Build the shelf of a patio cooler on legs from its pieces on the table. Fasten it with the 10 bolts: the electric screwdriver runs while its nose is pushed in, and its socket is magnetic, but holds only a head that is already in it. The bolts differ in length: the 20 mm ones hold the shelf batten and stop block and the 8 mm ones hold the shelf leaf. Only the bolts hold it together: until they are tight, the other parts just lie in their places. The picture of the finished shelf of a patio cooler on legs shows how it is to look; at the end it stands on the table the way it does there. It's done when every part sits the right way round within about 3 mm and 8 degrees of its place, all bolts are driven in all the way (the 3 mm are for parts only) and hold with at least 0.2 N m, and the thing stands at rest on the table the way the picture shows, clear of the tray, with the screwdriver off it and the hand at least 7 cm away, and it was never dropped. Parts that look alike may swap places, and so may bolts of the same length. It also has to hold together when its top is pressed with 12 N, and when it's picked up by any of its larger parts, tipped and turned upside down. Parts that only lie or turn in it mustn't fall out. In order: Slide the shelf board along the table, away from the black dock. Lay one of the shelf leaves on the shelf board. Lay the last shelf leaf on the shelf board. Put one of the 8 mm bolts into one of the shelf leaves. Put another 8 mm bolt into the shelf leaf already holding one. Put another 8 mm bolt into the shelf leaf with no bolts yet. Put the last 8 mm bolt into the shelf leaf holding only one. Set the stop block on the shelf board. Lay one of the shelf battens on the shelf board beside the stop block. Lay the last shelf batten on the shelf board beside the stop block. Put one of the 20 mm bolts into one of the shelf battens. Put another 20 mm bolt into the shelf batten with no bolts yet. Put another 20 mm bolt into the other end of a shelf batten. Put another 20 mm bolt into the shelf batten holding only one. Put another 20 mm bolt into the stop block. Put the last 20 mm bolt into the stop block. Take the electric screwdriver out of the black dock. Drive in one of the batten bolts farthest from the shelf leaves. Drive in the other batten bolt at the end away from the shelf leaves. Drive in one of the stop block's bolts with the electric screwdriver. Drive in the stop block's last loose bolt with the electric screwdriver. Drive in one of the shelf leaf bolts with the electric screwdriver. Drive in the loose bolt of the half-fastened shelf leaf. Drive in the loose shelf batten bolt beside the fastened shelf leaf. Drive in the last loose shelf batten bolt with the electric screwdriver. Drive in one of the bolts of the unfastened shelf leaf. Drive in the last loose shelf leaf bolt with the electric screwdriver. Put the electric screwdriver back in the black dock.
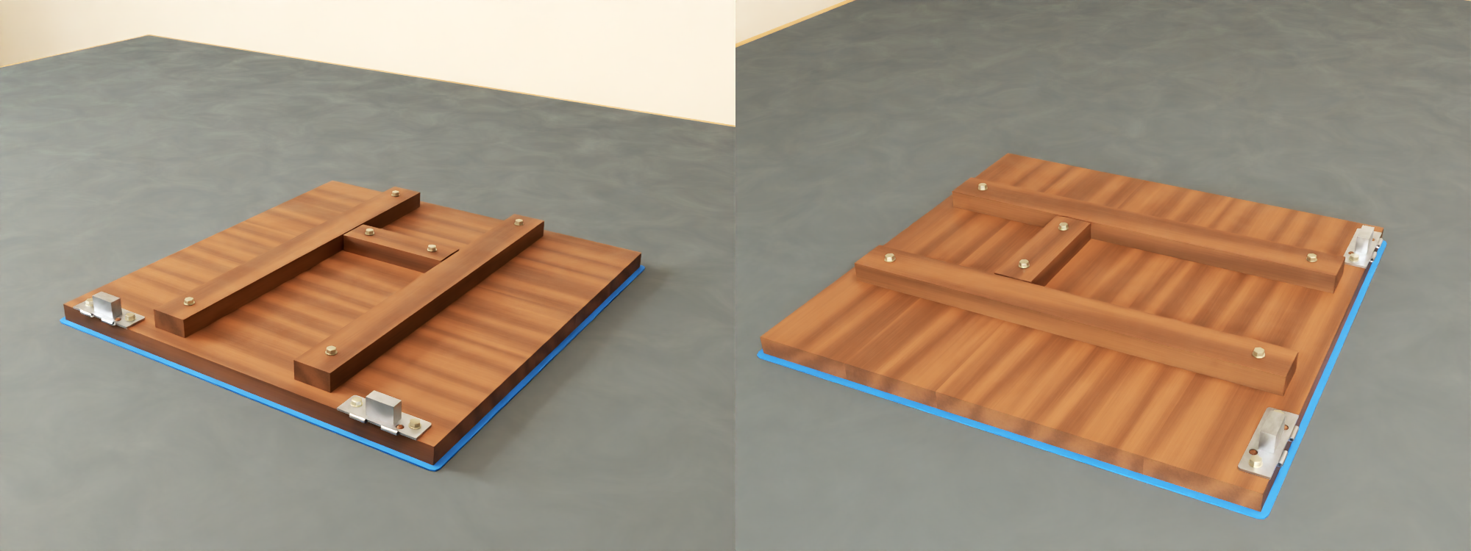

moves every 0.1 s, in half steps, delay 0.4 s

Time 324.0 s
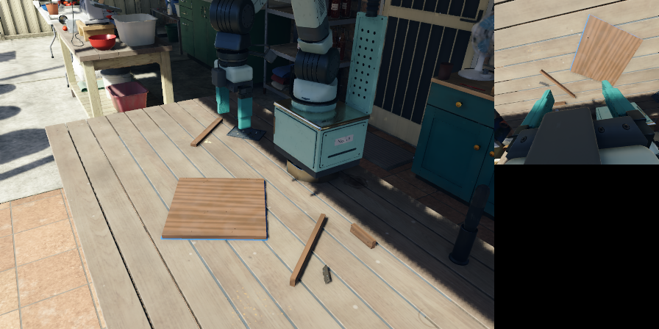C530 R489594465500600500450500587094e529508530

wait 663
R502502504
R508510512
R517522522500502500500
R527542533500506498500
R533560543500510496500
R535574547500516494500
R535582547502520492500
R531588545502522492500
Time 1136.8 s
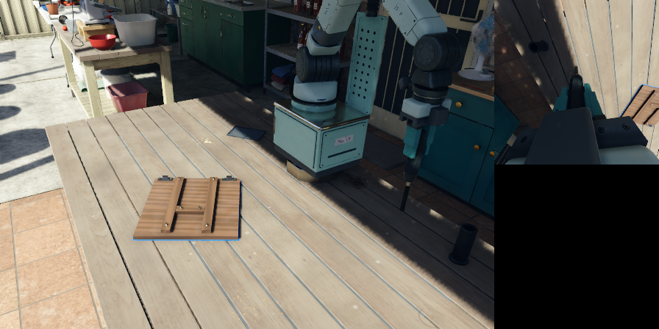C530 R591610451500600499409500459029e565513517

R390504517
R392504517
R394506517
R390510517
R396510516
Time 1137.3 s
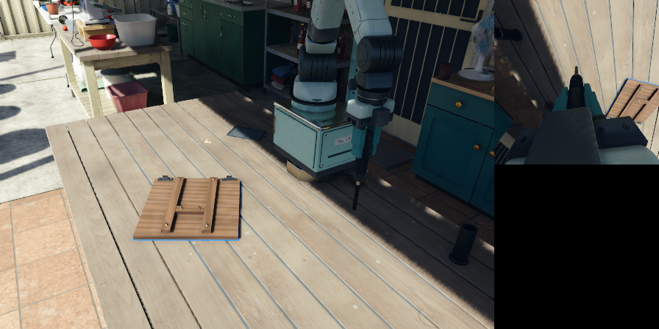C530 R559612456500600500409500459029e551508524

R394512515
R392512513
R392510515
R390510517
R390510517
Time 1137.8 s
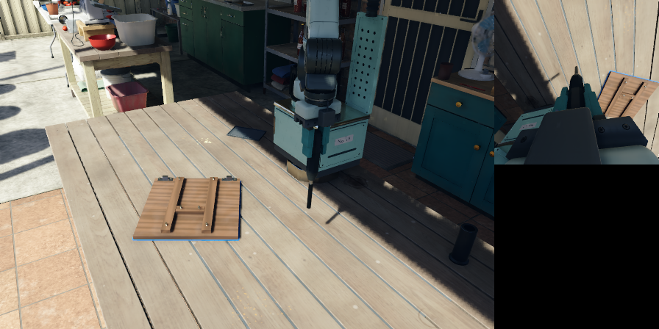C530 R531615461500600500409500459029e541508526

R392510515
R386512515
R390516513e454522489
R390522515
R392528517
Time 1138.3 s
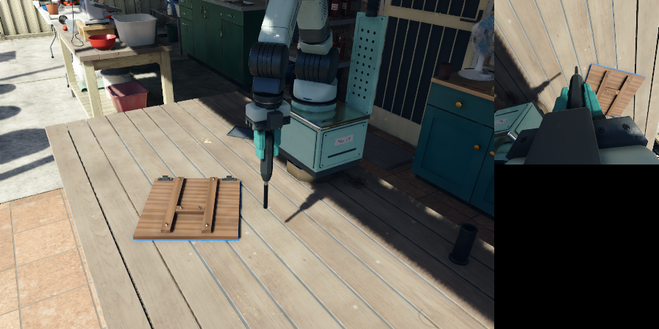C530 R503618465500600500409500459029e529511525

R408534514
R422540512
R450540507
R474536505
R492526500
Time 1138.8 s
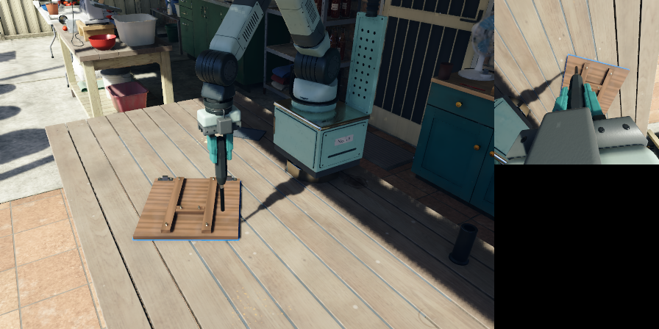C530 R475625469501600500409501459029e515519522

R498518500
R500510500
R502506500
hold
hold
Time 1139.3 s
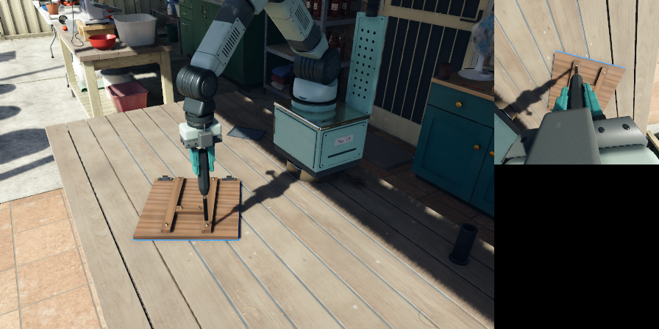C530 R468633470500600500409500459029e509524520

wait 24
R500500500
R500502498
R500504498
hold
R500504500
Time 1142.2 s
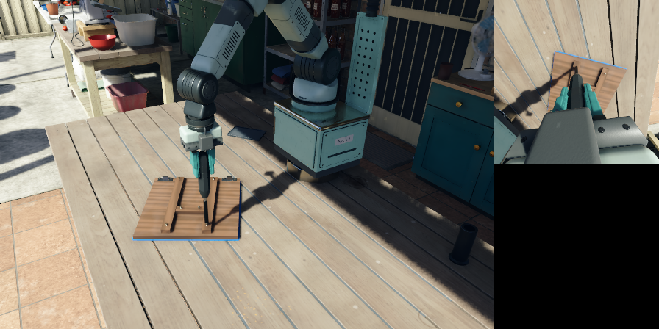C530 R468634470500600500409500459029e509525519

R500504500
R500506500
R500508500
hold
R502508500
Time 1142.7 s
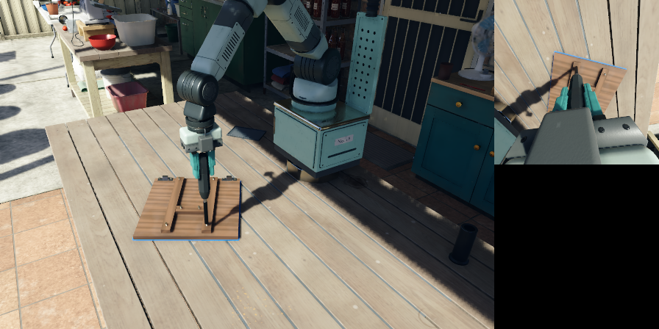C530 R468635470500600500409500459029e508525519

R502508500
hold
R504508500
R504510500
hold
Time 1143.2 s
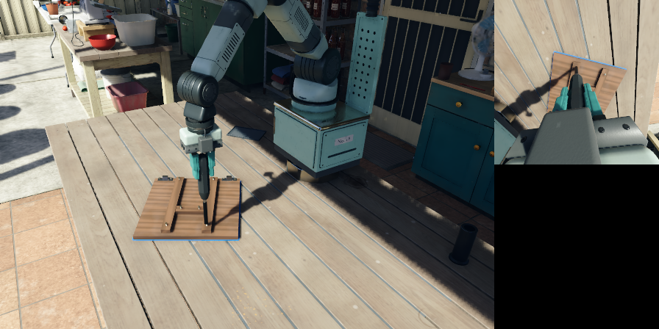C530 R468636470499600500409499459029e508525519

R498510500
hold
hold
R508510496
R498498500498500500500
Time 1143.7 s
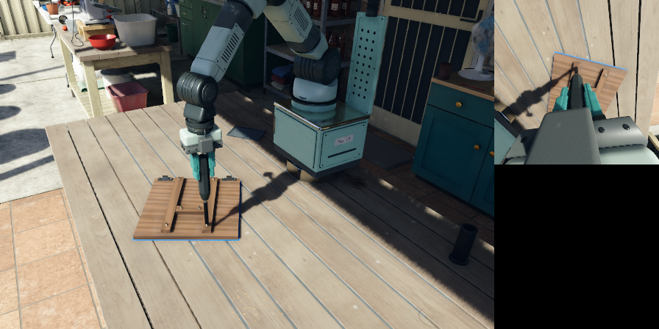C530 R468636470499600499409499459029e508525519

R496498502498500504500
hold
R500504500
hold
hold
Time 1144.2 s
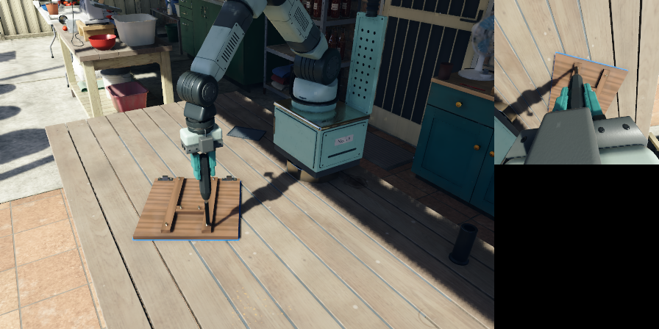C530 R468635470500600500409501459029e508525519

hold
hold
R500504500500500500500
R502502500
R502500502498500500500
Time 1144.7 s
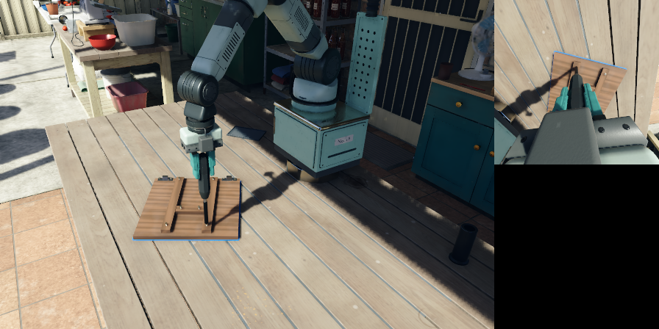C530 R468635470500600500409500459029e508525519

R500500502
R498500500
R498500498
R498498496
hold
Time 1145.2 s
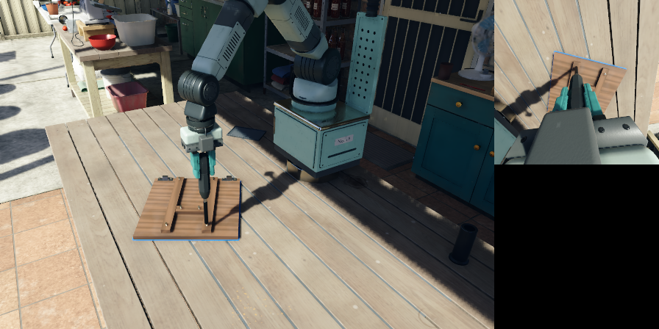C530 R468635470500600500409500459029e509525519

R502498498
hold
R504500500
R502500502
hold
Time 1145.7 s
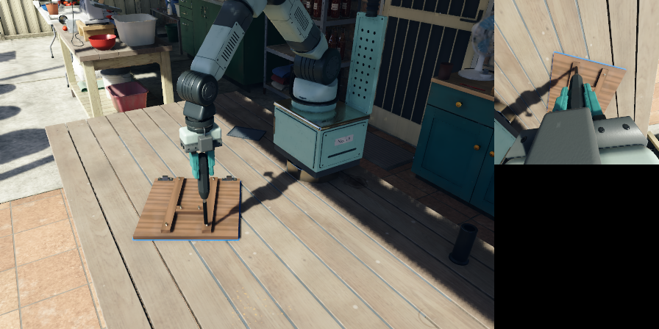C530 R468635470500600499409500459029e508525519

R498500502
hold
R498498500
hold
hold
